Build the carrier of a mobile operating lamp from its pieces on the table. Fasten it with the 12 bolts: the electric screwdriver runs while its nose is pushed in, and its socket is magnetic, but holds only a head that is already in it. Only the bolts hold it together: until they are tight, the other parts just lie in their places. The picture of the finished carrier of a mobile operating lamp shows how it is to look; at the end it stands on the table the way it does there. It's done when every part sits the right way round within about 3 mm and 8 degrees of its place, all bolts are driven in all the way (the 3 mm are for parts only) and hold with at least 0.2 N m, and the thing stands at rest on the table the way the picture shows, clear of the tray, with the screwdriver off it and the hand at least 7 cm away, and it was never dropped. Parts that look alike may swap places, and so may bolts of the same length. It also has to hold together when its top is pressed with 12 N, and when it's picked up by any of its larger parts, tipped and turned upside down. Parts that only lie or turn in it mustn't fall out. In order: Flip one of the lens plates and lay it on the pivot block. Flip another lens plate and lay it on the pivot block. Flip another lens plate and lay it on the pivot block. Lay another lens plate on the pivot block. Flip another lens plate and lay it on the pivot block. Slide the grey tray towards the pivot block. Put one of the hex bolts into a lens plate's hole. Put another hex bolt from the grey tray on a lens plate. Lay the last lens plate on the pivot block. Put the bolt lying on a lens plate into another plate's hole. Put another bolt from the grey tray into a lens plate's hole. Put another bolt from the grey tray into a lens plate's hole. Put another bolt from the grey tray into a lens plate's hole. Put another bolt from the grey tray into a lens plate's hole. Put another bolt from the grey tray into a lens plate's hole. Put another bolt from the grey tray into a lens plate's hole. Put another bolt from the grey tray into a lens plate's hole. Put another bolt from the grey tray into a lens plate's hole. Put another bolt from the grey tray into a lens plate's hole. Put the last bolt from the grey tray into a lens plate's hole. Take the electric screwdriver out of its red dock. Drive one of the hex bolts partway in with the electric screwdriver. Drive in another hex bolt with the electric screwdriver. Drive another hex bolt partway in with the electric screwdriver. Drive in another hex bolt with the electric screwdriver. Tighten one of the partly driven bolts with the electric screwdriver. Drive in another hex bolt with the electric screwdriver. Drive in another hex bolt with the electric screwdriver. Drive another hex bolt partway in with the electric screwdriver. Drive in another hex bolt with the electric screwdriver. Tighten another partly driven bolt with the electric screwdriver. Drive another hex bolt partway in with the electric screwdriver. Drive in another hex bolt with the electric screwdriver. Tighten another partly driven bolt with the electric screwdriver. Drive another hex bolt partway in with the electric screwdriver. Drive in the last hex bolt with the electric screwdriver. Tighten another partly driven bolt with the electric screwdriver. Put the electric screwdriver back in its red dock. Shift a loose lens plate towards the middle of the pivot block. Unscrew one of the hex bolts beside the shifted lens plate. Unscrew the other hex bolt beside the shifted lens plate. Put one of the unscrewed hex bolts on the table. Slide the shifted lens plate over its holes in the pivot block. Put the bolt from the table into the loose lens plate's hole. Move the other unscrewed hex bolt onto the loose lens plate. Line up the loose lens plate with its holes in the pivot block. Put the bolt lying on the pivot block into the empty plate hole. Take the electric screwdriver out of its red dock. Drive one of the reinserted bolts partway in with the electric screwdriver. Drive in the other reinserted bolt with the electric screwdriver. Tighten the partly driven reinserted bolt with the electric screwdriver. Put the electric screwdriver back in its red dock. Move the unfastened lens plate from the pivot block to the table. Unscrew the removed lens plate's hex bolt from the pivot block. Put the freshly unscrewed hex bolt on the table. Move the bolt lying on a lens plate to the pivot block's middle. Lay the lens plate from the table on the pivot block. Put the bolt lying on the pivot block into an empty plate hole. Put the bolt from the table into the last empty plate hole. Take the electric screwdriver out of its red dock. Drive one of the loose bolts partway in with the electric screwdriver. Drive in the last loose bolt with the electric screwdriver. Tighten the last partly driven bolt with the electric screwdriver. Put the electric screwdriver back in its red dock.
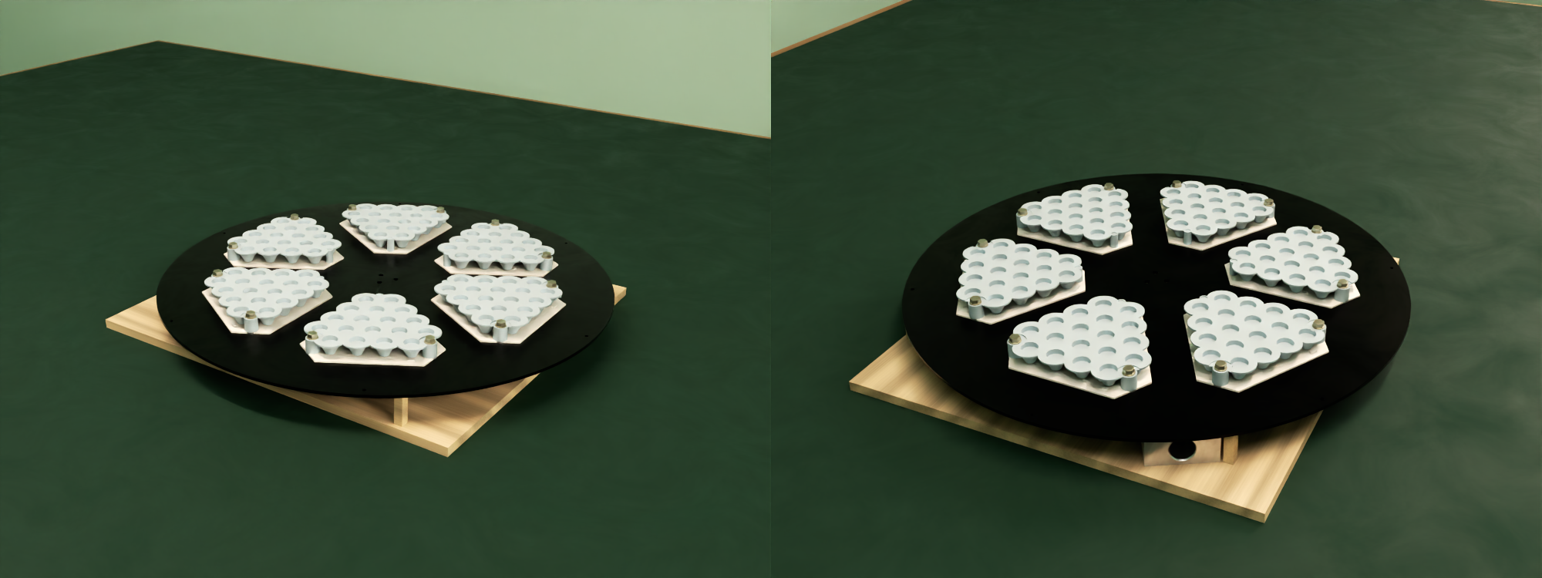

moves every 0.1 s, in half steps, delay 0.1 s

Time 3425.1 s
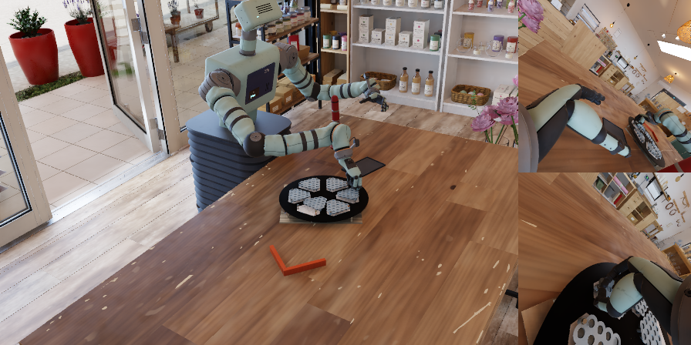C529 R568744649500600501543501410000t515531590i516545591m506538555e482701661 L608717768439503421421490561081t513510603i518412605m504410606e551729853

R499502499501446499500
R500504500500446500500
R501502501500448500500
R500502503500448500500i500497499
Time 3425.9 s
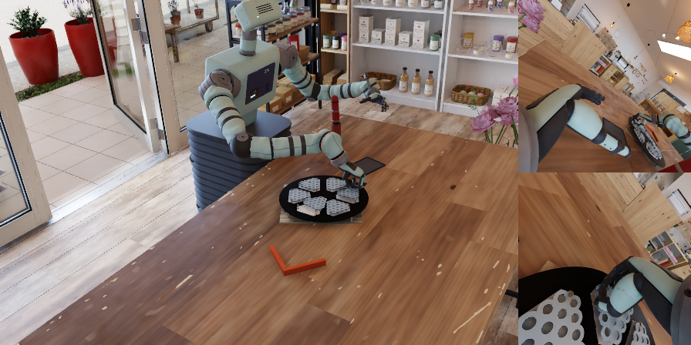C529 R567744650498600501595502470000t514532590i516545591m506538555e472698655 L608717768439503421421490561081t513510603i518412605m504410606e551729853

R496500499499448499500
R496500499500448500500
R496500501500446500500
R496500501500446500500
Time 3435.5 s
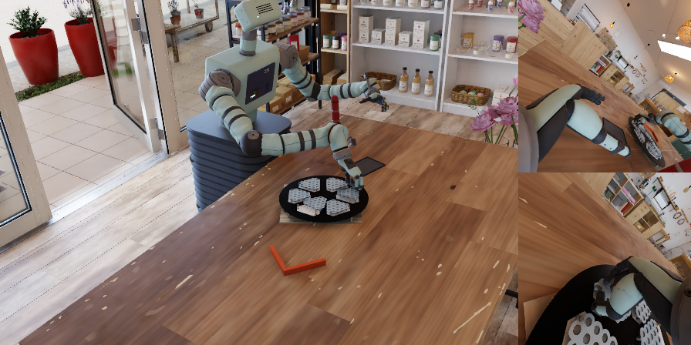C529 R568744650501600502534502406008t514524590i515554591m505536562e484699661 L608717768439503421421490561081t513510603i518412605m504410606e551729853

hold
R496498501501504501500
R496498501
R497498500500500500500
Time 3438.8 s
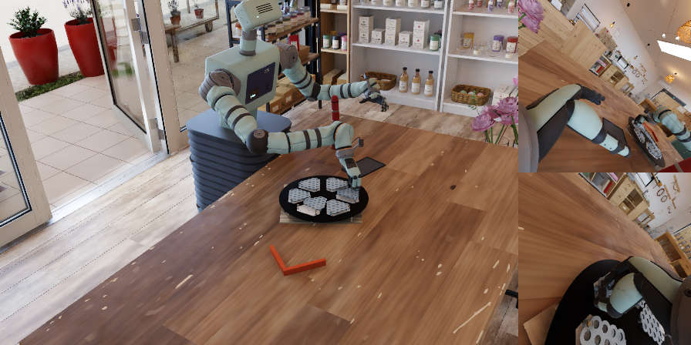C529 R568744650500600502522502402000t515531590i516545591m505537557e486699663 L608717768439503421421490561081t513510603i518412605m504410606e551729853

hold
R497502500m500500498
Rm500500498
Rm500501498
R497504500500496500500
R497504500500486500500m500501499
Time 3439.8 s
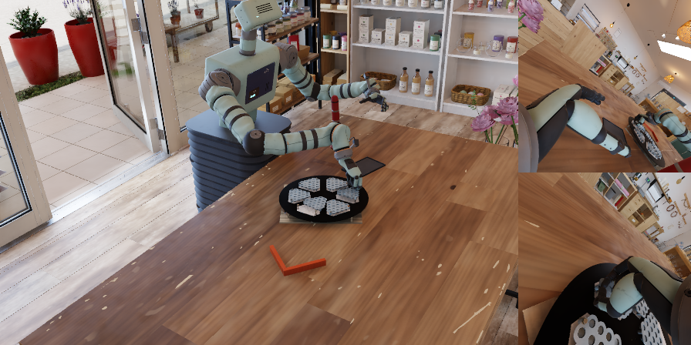C529 R568745650500600501545501411000t515531590i516545591m505538553e481699659 L607717768439503421421490561081t513510603i518412605m504410606e551729853

R499502501501446499500
R500502503501446499500
R499502501500448500500
R499502501500448500500
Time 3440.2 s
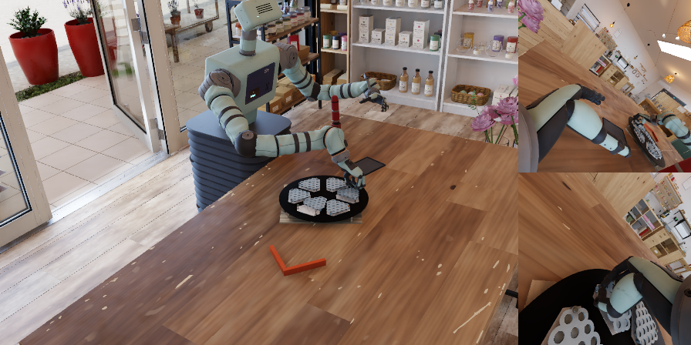C529 R568745650499600502577502436000t514531590i516546591m505538553e475697656 L608717768439503421421490561081t513510603i518412605m504410606e551729853

R497502500500446500500
R497502500501446499500i501493497
R497502500501446499500
R497502500500446500500
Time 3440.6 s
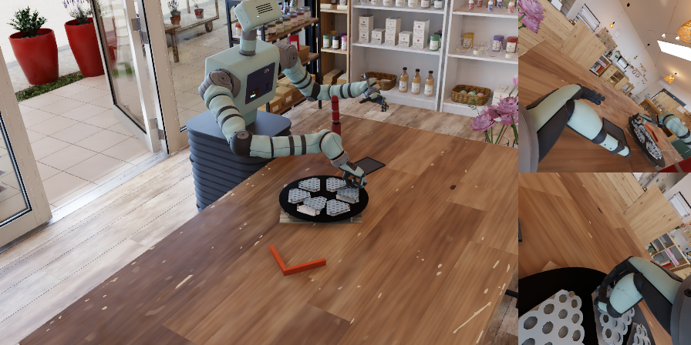C529 R567745650499600501596502472000t515531590i516546591m505538553e472696654 L608717768439503421421490561081t513510603i518412605m504410606e551729853

R497500500500448500500
R497502500500448500500
R496502501500446500500
R497502500500446500500
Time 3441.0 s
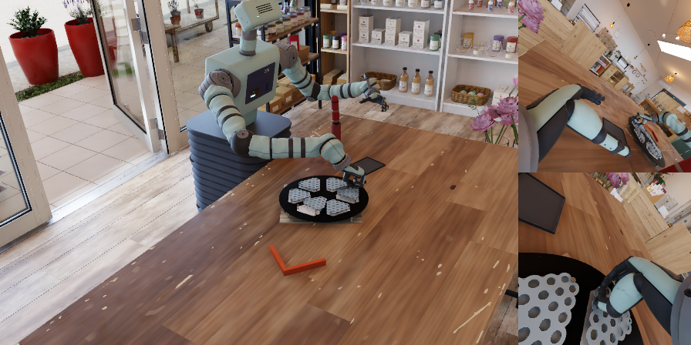C529 R567745650498600500599502512000t515531590i516546591m505538553e475696655 L608717768439503421421490561081t513510603i518412605m504410606e551729853

R497502500500452500500
R497502500500462500500
R497502500500474500500
R496502499500486500500
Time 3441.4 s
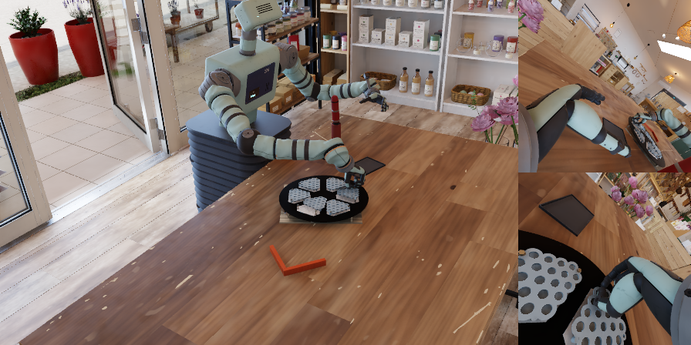C529 R567745650498600500590502543000t515531590i516545591m505538553e480696657 L608717768439503421421490561081t513510603i518412605m504410606e551729853

hold
hold
hold
hold
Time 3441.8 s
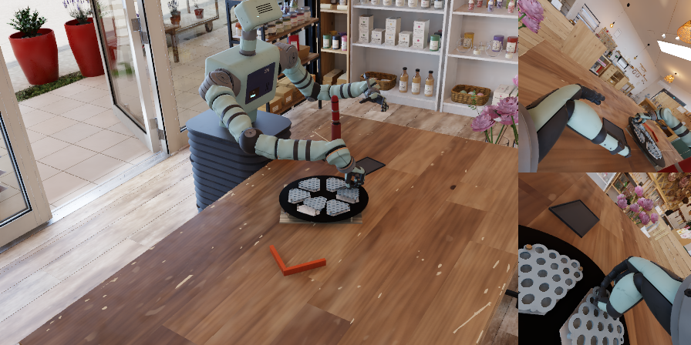C529 R567745650498600500589502547000t515531590i516545592m505538553e481696658 L608717768439503421421490561081t513510603i518412605m504410606e551729853

hold
Rt500505498i501494497
Rt500502499i501497499
Rt500499500i500501500
hold
Rt500498500i499502500
Rt500497500i499503500
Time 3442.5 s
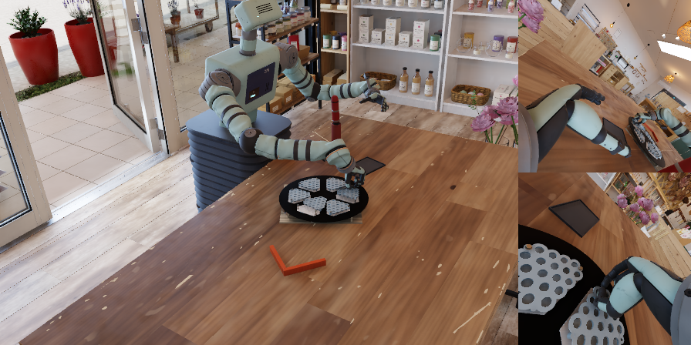C529 R567745649498600500589502546000t515531589i516546591m505538553e481696658 L608717768439503421421490561081t513510603i518412605m504410606e551729853

Rt500494501i499506501
Rt500493501i499508501m500499504
Rt499492502i499505500m500500505
Rt499493502m500500505
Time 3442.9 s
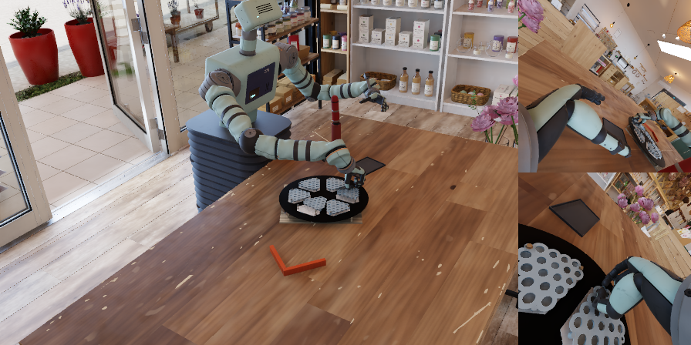C529 R567745649498600500589502546005t515527589i515552592m505537555e481696658 L608717768439503421421490561081t513510603i518412605m504410606e551729853

Rt499494502m500500505
Rm500499504
Rt500495502m500499503
R496498499m500500502
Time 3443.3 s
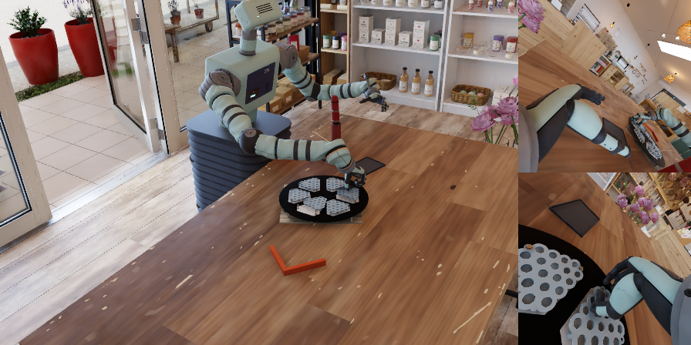C529 R567745650498600500589502546010t514523589i515554591m505537561e481696658 L608717768439503421421490561081t513510603i518412605m504410606e551729853

R496494499t500497502
Rt500498502
hold
Rt500500501
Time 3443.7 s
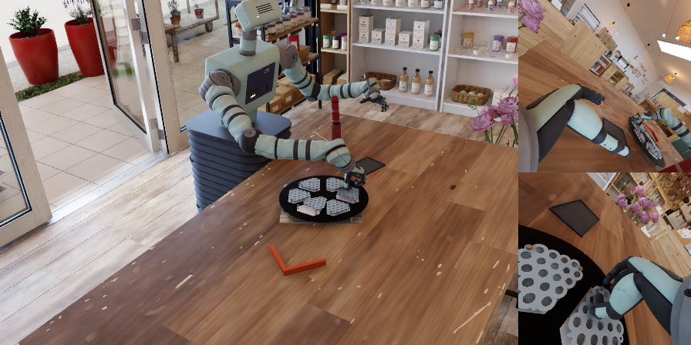C529 R566744649498600500589502546012t515521591i515554591m505537562e480696657 L608717768439503421421490561081t513510603i518412605m504410606e551729853

hold
Rt500501500
hold
Rt500501500
Rt500501500
R499498501t500501499
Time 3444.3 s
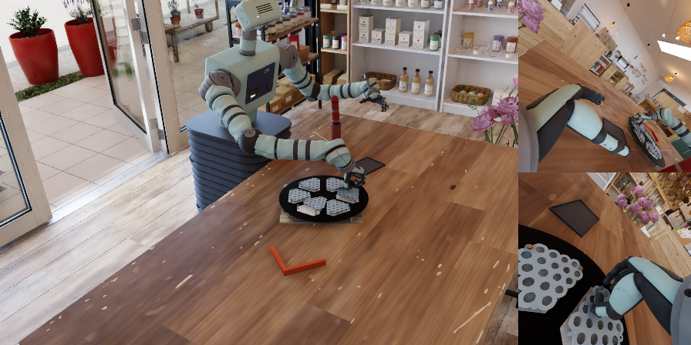C529 R566744649498600500589502546010t515522591i515554591m505537562e480696657 L608717768439503421421490561081t513510603i518412605m504410606e551729853

Rt500502499
hold
hold
Rt500501500
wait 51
R499494501
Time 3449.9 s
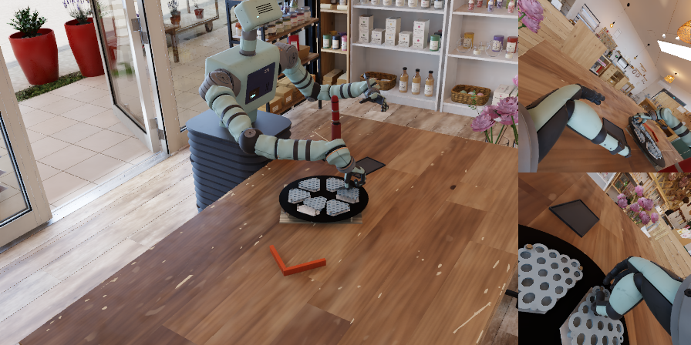C529 R567744649498600500589502546008t515524590i515554591m505537562e480696658 L608717768439503421421490561081t513510603i518412605m504410606e551729853

R499490501
R499486501
R499480501
R499474501499502499500
